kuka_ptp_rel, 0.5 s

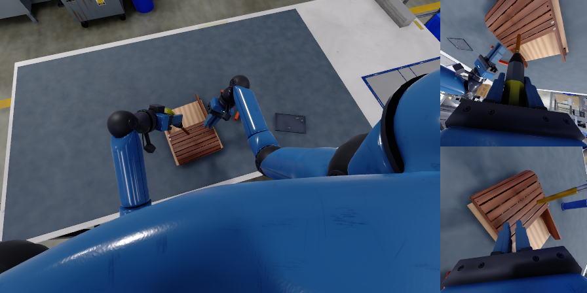R joints 1 15 75 39 -99 14, 498 -85 96, -15 62 -77, 25 78 57, 14. L joints -11 -1 122 26 -88 -19, 485 40 245, 41 -52 -75, 64 75 -17, 38. Torso joints 740. Base. Camera 85 -15 880, 35 -10 -93, -28 -96 0

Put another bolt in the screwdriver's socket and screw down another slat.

R: PTP_REL {A1 8.26, A2 -5.16, A3 9.68, A4 -8.95, A5 -2.35, A6 -39.80}
R: GRIP(8.6)
L: PTP_REL {A1 -10.64, A2 -8.02, A3 -8.18, A4 8.64, A5 30.48, A6 19.90}
L: GRIP(28.0)
